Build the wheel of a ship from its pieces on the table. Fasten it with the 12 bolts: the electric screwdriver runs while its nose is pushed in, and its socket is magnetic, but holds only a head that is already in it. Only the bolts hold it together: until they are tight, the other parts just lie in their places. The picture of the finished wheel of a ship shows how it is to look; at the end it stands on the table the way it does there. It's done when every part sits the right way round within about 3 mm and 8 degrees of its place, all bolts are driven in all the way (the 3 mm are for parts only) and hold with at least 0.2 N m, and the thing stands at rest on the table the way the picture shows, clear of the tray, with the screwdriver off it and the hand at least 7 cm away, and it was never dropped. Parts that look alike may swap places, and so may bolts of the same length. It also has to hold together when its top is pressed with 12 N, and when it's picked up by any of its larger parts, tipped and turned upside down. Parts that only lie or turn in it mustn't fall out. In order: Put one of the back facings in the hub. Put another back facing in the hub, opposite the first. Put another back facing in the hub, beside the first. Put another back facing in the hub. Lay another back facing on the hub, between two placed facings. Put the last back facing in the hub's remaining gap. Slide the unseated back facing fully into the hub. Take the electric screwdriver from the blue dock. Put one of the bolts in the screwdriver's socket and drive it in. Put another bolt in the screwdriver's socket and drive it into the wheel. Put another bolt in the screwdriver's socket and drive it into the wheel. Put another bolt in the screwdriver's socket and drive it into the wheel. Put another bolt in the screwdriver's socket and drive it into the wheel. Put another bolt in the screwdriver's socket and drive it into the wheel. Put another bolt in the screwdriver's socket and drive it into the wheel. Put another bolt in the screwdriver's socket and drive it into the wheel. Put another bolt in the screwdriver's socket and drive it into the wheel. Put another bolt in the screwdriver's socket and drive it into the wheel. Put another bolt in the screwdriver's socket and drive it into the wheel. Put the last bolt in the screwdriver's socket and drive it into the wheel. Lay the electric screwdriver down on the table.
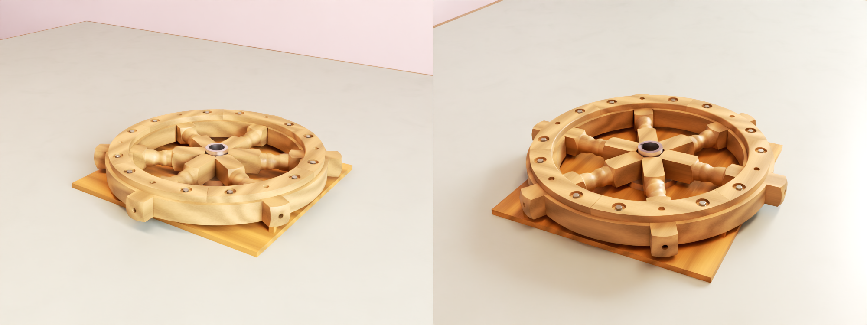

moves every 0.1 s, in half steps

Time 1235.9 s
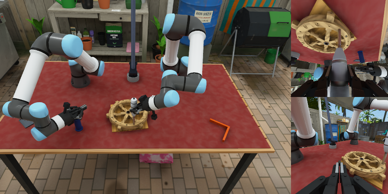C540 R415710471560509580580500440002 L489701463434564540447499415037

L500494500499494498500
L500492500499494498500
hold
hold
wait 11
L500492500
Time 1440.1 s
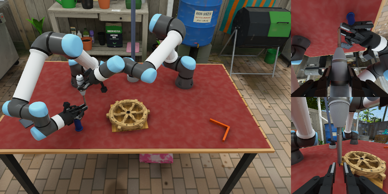C540 R415710471560510579580500439010 L416672474426565519474500403037

R490502489 L505486502
R478502480499502503500 L515478505
R454504478495504510500 L541482513498502501500
R429506481490506519500 L568496525498506501500
R416508490485510531500 L585510531500508500500
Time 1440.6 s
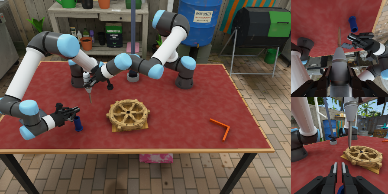C540 R402711467562520576577505436010 L427670478426564520472498404037

R409508501481514541500 L594516532502510499500
R406510510481518547500 L596518532501510497500
R406510516481520549500 L596518532501512497500
R407508520481522547500 L597518533501512497500
R408506522483524547500 L599518533501512497500
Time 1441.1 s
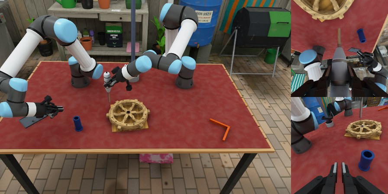C540 R377714470558557558557522421010 L453675487428565527464498407037

R407510525485528548500 L599518533501512497500
R407512525484530546500 L600518530502512499500
R406514523484530546500 L601518532502512499500
R407516518486532545500 L599518533501512497500
R405518519488534543500 L599522533499512498500
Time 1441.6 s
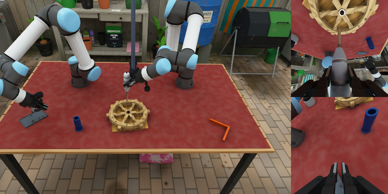C540 R351717476543584534520527406010 L480681496431564533455498411037

R406520521487534541500 L599526533501512497500
R410524521487536541500 L592532531501512497500
R410530521487538541500 L586538527501514497500
R414538520486538539500 L569542522502512499500
R423544517486538539500 L550542516502510499500
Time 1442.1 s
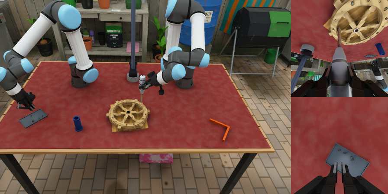C540 R326726481519597512478516404010 L502691503434564540447498415037

R441550513487536536500 L531536510501508497500
R461552510487532530500 L517528505
R479546507491524522500 L505516502499502498500
R492534503493514515500
R500520500496506508500
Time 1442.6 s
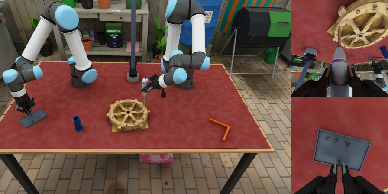C540 R319737483500600501454501411010 L505696504437565542444499417037

hold
hold
hold
R500500500
hold
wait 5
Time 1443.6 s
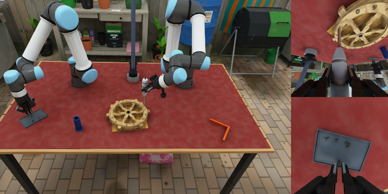C540 R319737483500600501454501411010 L505696504437565542444499417037

hold
hold
hold
hold
hold
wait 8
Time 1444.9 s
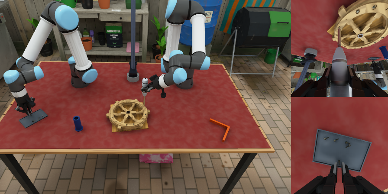C540 R319737483500600501454501411010 L505696504437565542444499417037

hold
hold
hold
hold
hold
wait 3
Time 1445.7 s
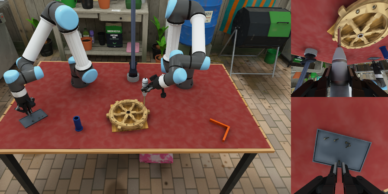C540 R319737483500600501454501411010 L505696504437565542444499417037

hold
hold
hold
hold
hold
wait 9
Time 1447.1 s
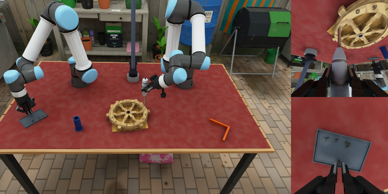C540 R319737483500600501454501411010 L505696504437565542444499417037

hold
hold
hold
hold
hold
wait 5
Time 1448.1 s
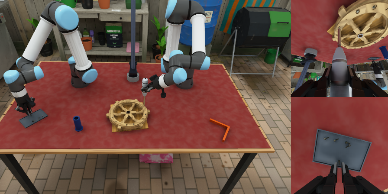C540 R319737483500600501454501411010 L505696504437565542444499417037

hold
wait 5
R501506502500498500500 L499502498
R501514502500494500500 L497504499
R501520502500494500500 L498506501
R500518500 L498506501
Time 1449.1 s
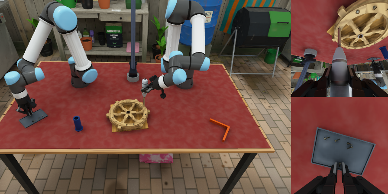C540 R319740484500600501457501410010 L504697504437565542444499417037

R501514497
R501508497 L500502500
R500506500
R498504501 L499502498
L499502498
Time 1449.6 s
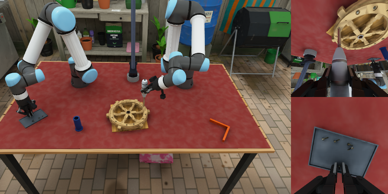C540 R319742483500600501457501410010 L504698504437565542444499417037

L500502500
R500500500 L501502502
L498506501
L498506501
hold
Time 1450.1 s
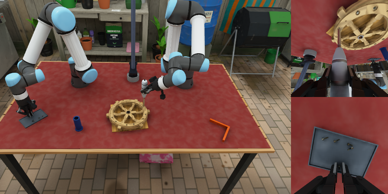C540 R319742483500600501457501410010 L504699504437565542444499417037

hold
hold
hold
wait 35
R500500500500500500490
L501500502
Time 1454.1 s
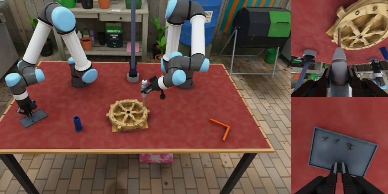C540 R319742483500600501457501410007 L504699504437565541444498417037

L501496502
L499496503
L498494501
hold
hold
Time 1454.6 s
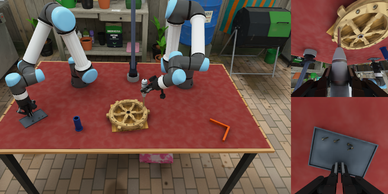C540 R319742483500600501457501410006 L504698504437565542444499417037

L500500500
hold
R504492499 L500502500
R507482495
R514486491500502500500 L501502502
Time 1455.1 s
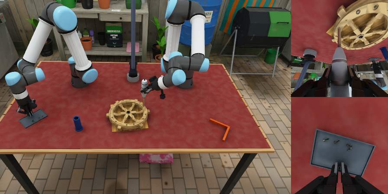C540 R320740483500600501457500410006 L504698504437565542444499417037

R522500486502506499500 L502504499
R519508487501506502500
R508514493 L500500500
R503512497
R500504500500500500514
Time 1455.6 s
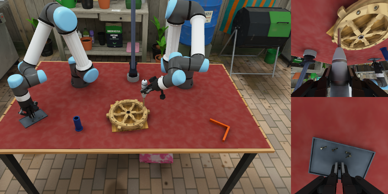C540 R323742480499600501454501411006 L504699504437565542444499417037

R500500500500500500504
R500500500
hold
hold
R500490500
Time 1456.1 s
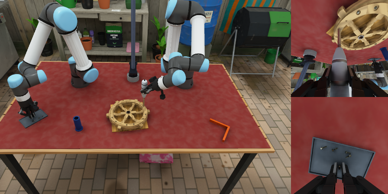C540 R323742480499600501454501411011 L504699504437565542444499417037

R498474501
R491472503
R484482508499500498500
R486492507
hold
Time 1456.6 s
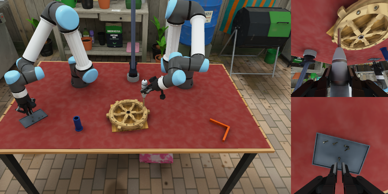C540 R320737482500600501454500411011 L504699504437565542444499417037

hold
hold
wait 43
R500504500500502500500 L502500499
R500512500500506500500 L502504499
R499520503500508500500 L500508500
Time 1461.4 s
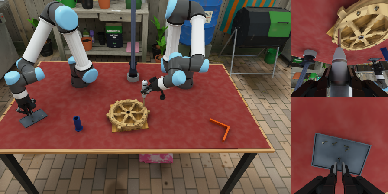C540 R320739482500600501452501412011 L504700504436565542444499417037

R499518503 L500508500
R498514501 L500508500
R500510500
R500506500 L500506500
R500502500 L500506500
